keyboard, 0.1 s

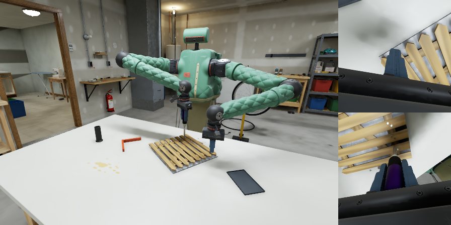R 100 371 1019, 2 100 0, -45 1 89, 29. L 231 468 786, 0 100 0, -96 0 29, 0. Base. Camera 539, 0 31 95, 100 0 0

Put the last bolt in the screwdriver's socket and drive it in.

R> f2 x10 L> z4
